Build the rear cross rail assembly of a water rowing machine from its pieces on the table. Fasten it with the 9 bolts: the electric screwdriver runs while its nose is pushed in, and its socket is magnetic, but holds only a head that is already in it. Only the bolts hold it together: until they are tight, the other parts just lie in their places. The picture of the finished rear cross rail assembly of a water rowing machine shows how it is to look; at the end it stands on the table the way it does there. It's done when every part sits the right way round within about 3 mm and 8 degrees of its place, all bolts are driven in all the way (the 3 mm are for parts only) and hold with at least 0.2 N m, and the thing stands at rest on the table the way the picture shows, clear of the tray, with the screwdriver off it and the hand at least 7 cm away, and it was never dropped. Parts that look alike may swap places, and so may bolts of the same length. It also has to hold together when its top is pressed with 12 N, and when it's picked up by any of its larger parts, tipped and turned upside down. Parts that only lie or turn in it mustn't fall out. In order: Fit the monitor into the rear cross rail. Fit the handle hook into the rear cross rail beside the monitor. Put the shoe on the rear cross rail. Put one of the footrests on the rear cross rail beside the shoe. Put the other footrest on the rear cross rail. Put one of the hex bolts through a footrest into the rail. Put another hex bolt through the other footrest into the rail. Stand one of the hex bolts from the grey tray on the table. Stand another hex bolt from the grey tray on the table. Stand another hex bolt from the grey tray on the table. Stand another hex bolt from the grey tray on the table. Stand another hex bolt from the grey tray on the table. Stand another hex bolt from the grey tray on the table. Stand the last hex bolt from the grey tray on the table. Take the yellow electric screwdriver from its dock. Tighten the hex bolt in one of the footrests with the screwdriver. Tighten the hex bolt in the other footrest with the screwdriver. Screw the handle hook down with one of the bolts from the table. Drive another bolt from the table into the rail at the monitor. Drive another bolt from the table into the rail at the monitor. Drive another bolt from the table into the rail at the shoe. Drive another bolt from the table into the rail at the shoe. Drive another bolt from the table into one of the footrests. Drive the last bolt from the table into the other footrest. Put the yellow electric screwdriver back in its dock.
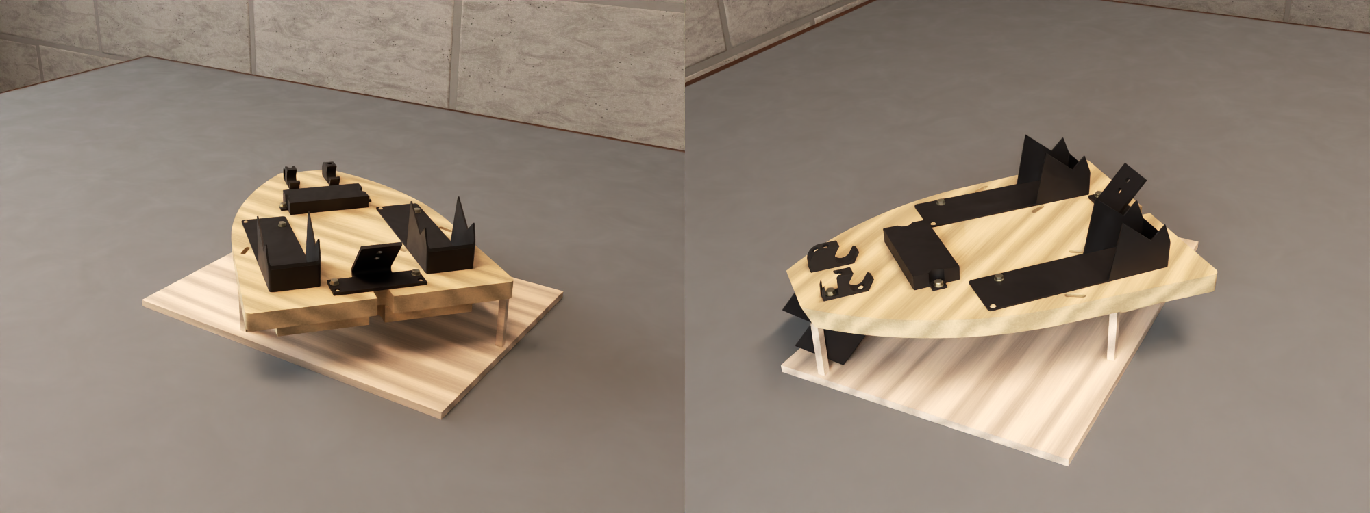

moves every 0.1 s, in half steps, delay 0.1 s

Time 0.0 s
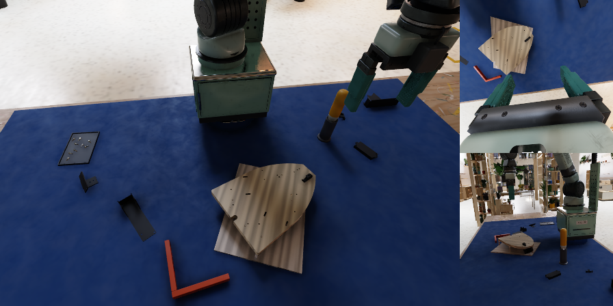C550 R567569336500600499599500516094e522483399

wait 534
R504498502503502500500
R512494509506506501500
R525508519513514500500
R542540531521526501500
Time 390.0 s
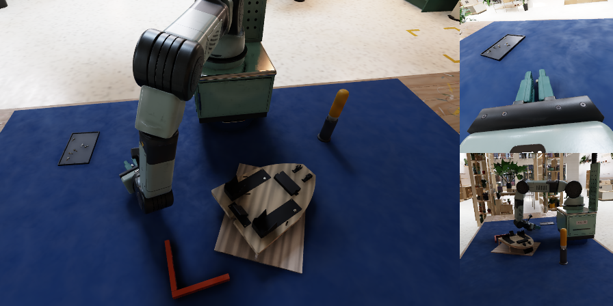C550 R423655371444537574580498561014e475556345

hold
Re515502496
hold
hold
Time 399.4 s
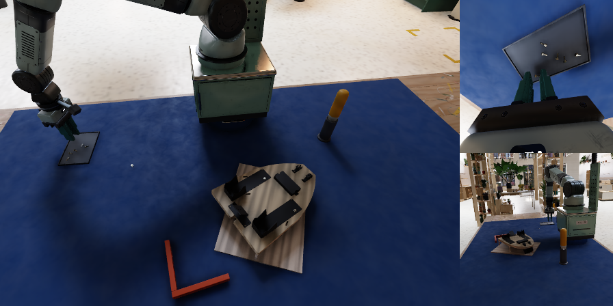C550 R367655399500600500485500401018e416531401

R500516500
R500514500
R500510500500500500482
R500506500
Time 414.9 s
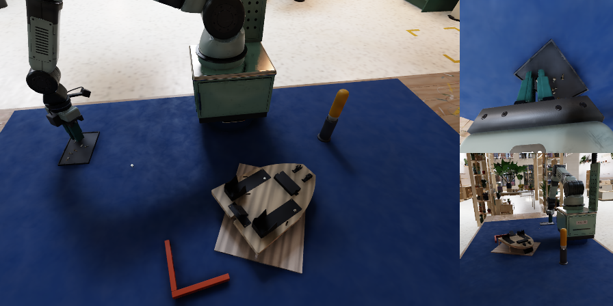C550 R369657399497600495590500456011e412530417

hold
hold
hold
hold
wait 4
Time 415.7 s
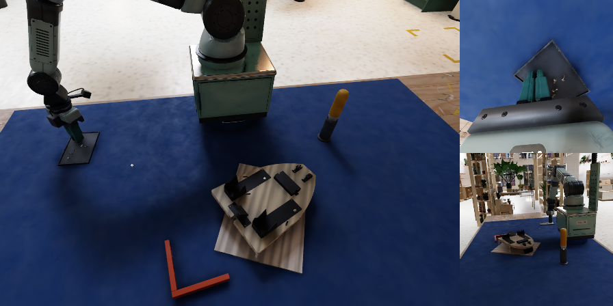C550 R369658399497600495590500456006e412530417

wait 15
R502492499
R503474498502498499500
R516460488509490495500
R536456469521478491500
R557460450534468488500
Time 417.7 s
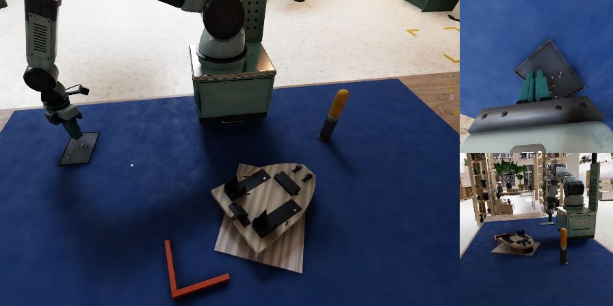C550 R371652398499600499592500461006e416524411

R568472444541462488500
R575482441545458490500
R575488443548458493500
R576492448549456497500
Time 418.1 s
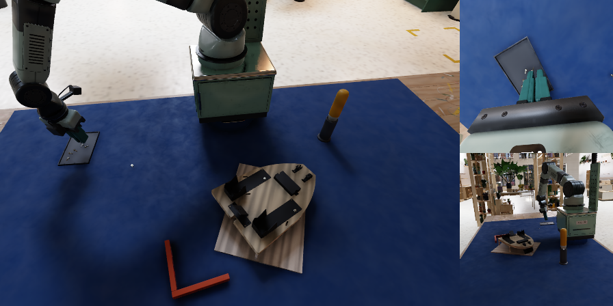C550 R386646386503596529599501488006e429524385

R578496454550456502500
R579496458549456504500
R579494461550454509500
R580494462550454514500
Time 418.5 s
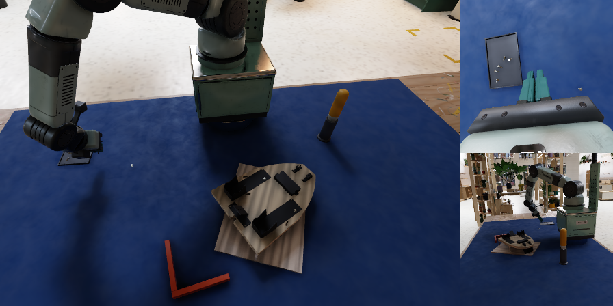C550 R402645376487579560598501521006e450530362

R582496466550452519500
R580504472547454521500
R577516475543456525500
R565530479533462522500
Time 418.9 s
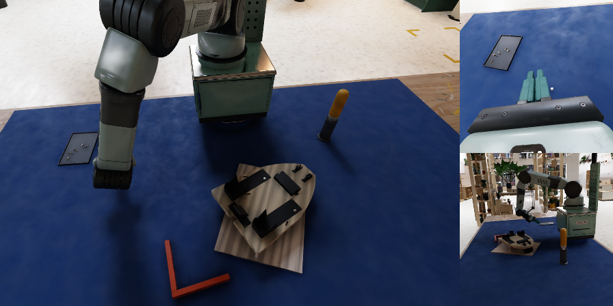C550 R419645369454551573585501553006e478544346

R539542487520478512500
R515540496508492504500
R504522499501498502500
hold
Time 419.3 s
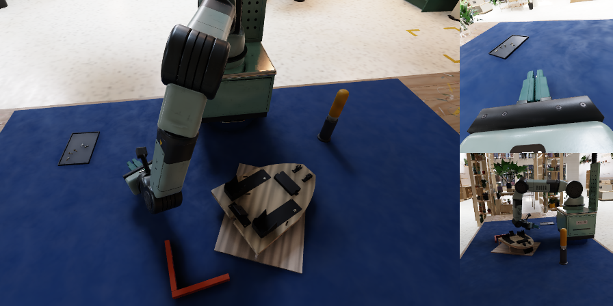C550 R427652367440537571576500565006e487555343

hold
hold
hold
hold
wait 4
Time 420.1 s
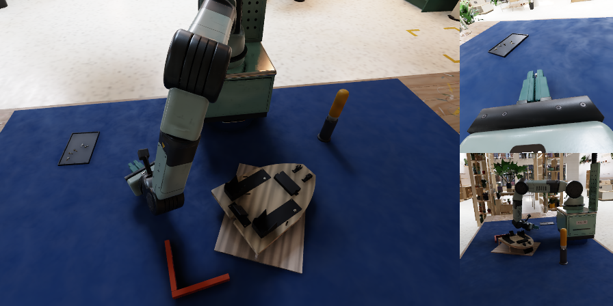C550 R427653366440537571576501565006e487555343

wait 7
R500506500
R500510500
R500508500
R500506500
hold
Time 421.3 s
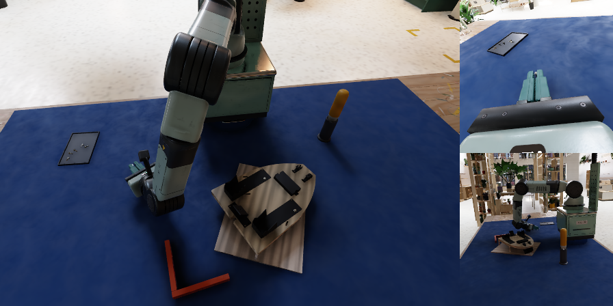C550 R427654366440537571576501565006e487557343

hold
R500500500502500499500
hold
hold
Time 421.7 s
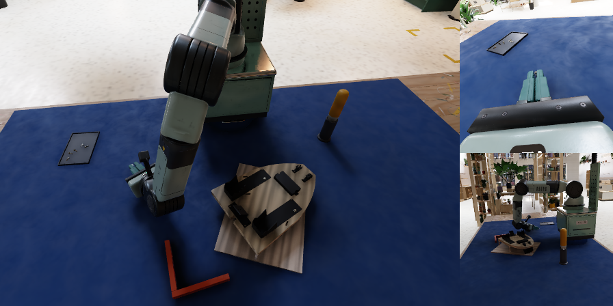C550 R427654366440537571576500565006e487557343

hold
R500500500500500500515
R500500500500500500508
hold
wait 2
